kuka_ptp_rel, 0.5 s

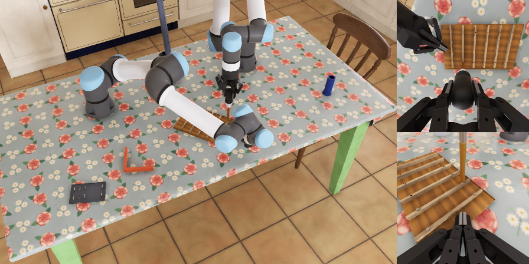R joints 29 66 36 56 67 21, 544 114 792, -76 3 -65, 3 100 1, 0. L joints 23 0 112 113 90 -29, 438 117 961, 2 0 -100, -79 -61 -1, 36. Camera 1603 -565 2151, -62 28 -73, 42 91 -1

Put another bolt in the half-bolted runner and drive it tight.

L: PTP_REL {A1 0.05, A2 0.30, A3 0.44, A4 0.73, A5 0.00, A6 0.05}
L: GRIP(26.4)
